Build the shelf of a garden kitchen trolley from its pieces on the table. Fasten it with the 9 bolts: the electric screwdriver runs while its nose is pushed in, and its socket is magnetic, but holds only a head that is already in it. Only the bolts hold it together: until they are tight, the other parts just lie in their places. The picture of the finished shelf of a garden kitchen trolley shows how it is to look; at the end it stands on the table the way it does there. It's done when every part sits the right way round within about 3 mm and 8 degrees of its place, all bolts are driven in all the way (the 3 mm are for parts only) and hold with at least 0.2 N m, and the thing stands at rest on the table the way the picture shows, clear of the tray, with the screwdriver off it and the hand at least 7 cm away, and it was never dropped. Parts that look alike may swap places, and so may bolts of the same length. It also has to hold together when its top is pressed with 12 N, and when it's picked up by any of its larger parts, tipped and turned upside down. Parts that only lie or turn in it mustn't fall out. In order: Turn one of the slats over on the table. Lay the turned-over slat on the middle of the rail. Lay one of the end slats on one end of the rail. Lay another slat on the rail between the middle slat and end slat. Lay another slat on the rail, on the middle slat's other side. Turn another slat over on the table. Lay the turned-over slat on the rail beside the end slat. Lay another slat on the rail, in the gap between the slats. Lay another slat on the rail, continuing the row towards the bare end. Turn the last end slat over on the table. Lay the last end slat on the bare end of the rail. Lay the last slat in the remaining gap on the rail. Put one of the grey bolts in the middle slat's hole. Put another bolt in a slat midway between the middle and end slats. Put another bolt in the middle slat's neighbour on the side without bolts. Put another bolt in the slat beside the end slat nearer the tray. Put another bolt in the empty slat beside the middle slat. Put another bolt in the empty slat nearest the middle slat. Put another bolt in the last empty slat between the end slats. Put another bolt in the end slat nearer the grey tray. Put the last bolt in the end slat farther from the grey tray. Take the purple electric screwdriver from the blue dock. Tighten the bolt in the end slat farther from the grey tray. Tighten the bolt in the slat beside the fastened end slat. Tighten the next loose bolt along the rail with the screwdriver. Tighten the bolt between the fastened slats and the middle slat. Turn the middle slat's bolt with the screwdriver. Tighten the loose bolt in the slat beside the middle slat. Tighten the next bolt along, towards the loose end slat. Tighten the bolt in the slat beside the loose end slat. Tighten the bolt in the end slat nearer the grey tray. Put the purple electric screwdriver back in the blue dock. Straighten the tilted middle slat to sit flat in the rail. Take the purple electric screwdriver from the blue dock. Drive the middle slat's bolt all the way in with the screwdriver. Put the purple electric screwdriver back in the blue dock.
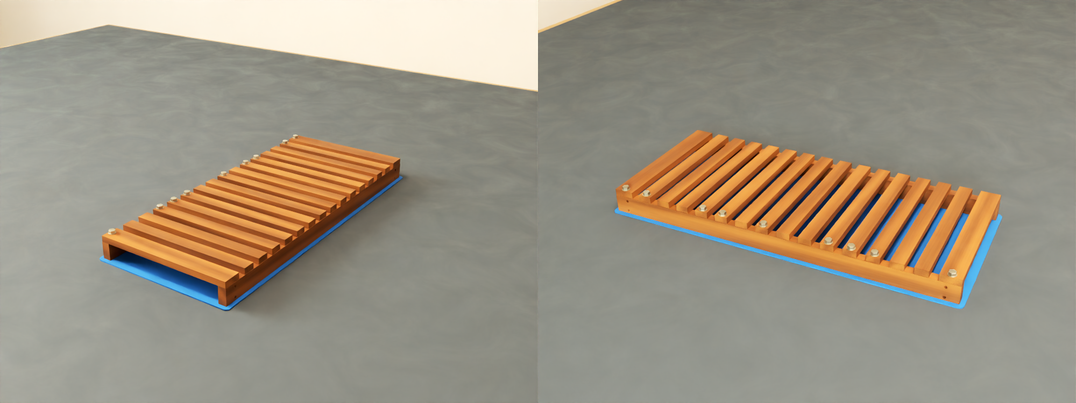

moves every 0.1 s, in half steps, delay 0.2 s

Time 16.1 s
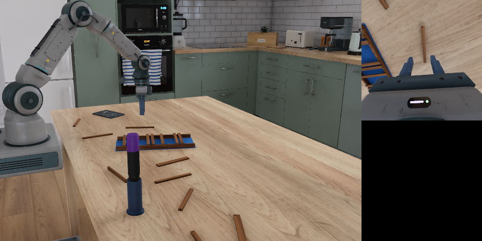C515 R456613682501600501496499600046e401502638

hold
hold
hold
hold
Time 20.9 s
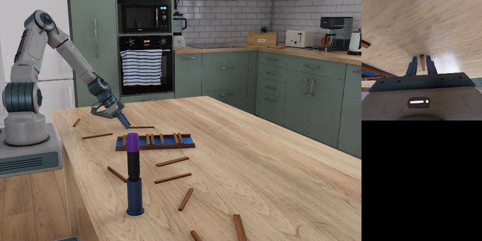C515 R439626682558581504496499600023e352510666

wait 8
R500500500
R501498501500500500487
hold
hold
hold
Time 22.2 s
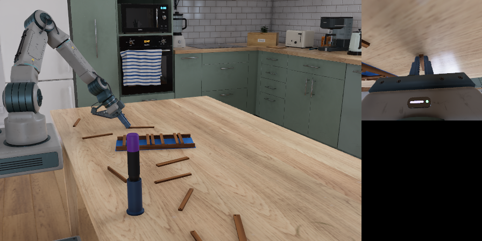C515 R439626683558581504496499600011e352510665

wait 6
R500496500500502503500
R500492500500504506500
R501482501499508513500
R503474506499512518500
R506468506501516525500
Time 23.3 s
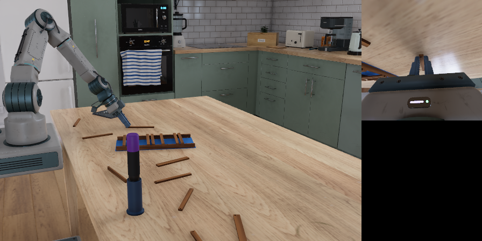C515 R439625683556583502498499600011e356506662

R506464508502518530500
R506462508504520531500
R503464508505520532500
R503468508505520532500
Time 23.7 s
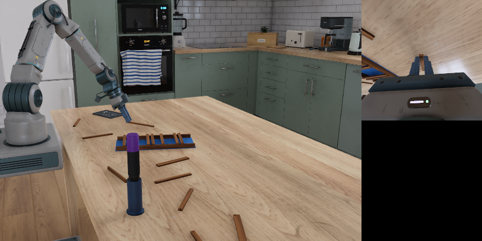C515 R441618684539592497510499600011e371498651

R504468507507520534500
R504470507508520532500
R504472507509520531500
R504474507509520531500
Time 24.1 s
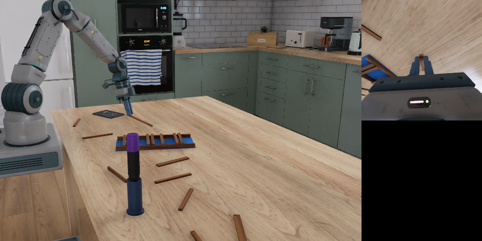C515 R441610686516599497525499597011e382496643

R504474507511520532500
R504474510512520531500
R503476508513520529500
R503478508515520528500
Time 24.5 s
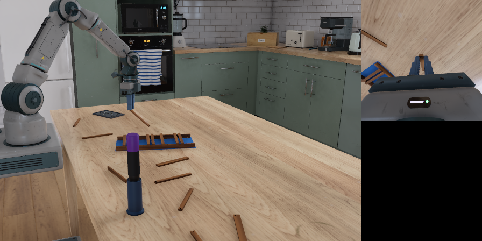C515 R443605687493600504539499592011e391497640

R504478507516520529500
R504480507516520529500
R504482507518520528500
R503484508519522526500
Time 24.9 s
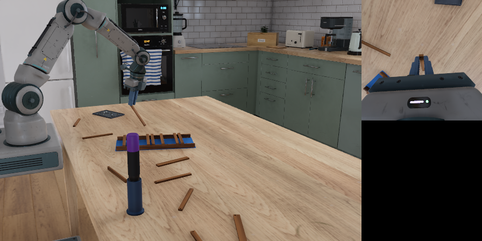C515 R444600689474595517553499585011e398498636

R503486508519522526500
R503488508520520525500
R503490508522520523500
R503492508522520523500
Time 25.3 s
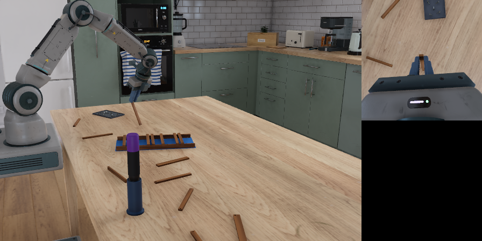C515 R444597691461585535566499575011e404500632

R503494508523520522500
R503498508525520521500
R503500508525520521500
R504504510525520521500
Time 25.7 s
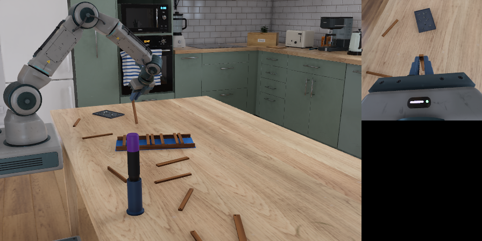C515 R445595692455571554576499565011e410502627

R504506510526520519500
R504506504526520516500
R507506498523518514500
R512510487516514510500
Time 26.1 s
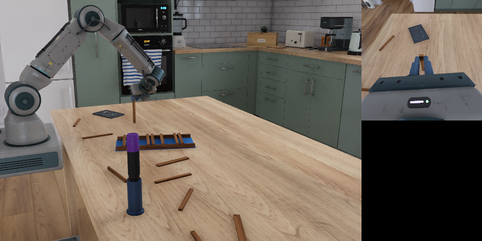C515 R446596694455552572585499553011e416505623

R516514474509508505500
R520516461499504499500
R524520454489502495500
R526522453480500489500e492492503
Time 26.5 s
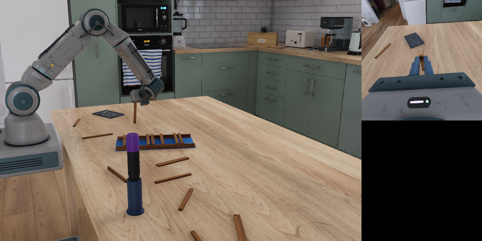C515 R449599690459542581589500545011e420507620

R526528453473500485500
R523530458468500484500
R520530461466500484500
R518532467464500483500
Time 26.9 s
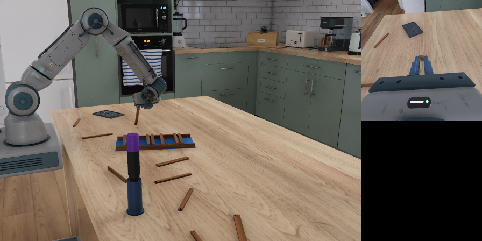C515 R454603680464557574590499545011e418505620

R516532471466500481500
R515532473466500481500
R513534474466500481500
R511534480466500481500
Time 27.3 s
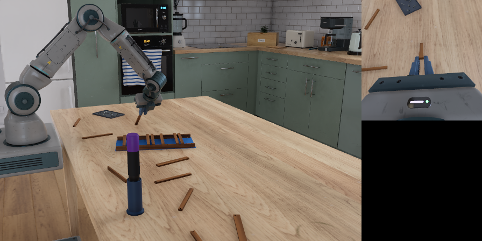C515 R458610673472578557589499545011e413503625

R511534483464500483500
R508536486464500483500
R507538487466500481500
R504538490467500482500
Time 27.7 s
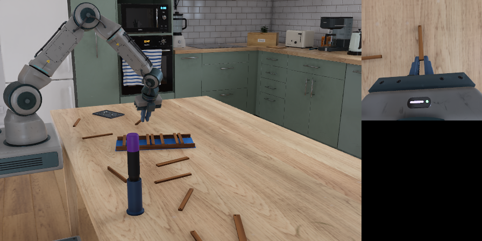C515 R461617669483592535589499545011e408503632

R501534493467500482500
R503528494471500484500
R503524497476500485500
R503518497481500491500
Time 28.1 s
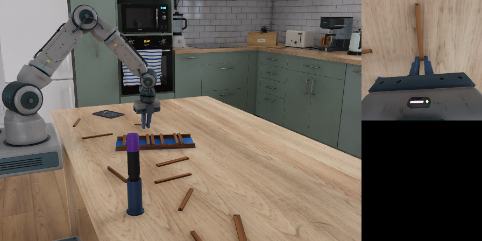C515 R461624667495599512589499545011e403506643

R500512497489500495500
R500506497494500497500
hold
hold
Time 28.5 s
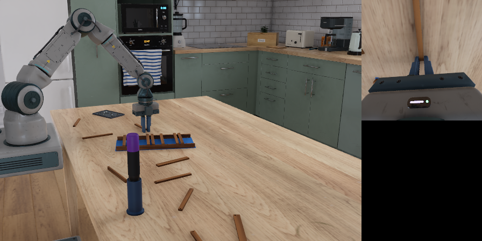C515 R462627666501600501589499546011e400508649

hold
hold
R500504500500500500506
hold
hold
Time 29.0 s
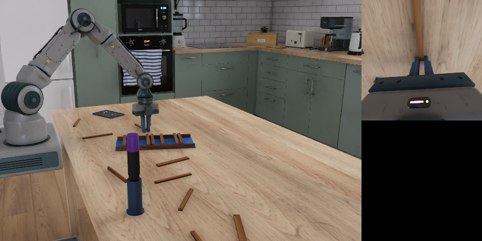C515 R462627666501600500589499545017e400508649

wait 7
R499502499
R499496499
R496490502500498500506
R490480516
R482476530500500500500
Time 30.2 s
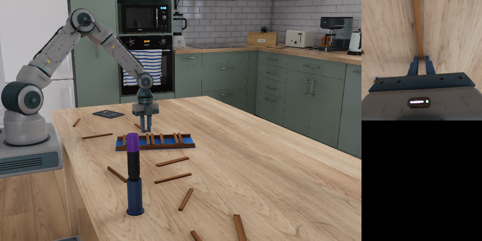C515 R462627666501600500589499545017e399508649

R477480544
R473486552
R478490543
R485494527
